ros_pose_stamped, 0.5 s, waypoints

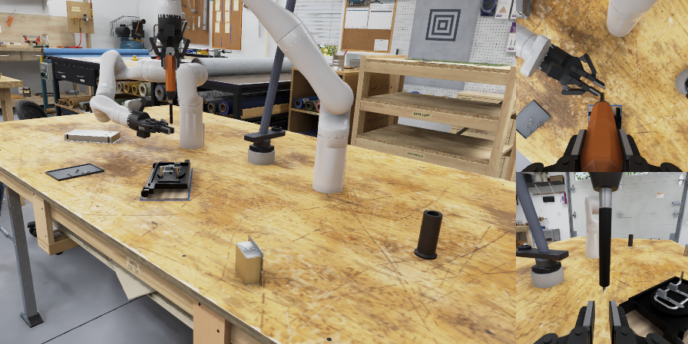R 255 -231 873, -26 96 -12, 97 26 0, 15. L 251 -206 1107, 0 -1 -100, -75 67 -1, 32. Camera 1137 976 1203, -72 -62 -31, -67 74 5
right_pose: {position: {x: 0.2554, y: -0.2309, z: 0.8726}, orientation: {x: -0.455, y: -0.595, z: -0.403, w: 0.525}}
right_gripper: {position: 0.0150}
left_pose: {position: {x: 0.2513, y: -0.2059, z: 1.1070}, orientation: {x: -0.409, y: 0.912, z: -0.003, w: 0.001}}
left_gripper: {position: 0.0321}

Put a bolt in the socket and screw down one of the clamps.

right_pose: {position: {x: 0.2959, y: -0.2429, z: 0.8870}, orientation: {x: -0.472, y: -0.609, z: -0.386, w: 0.508}}
left_pose: {position: {x: 0.2700, y: -0.1813, z: 1.1106}, orientation: {x: -0.410, y: 0.912, z: -0.002, w: 0.001}}
left_gripper: {position: 0.0000}
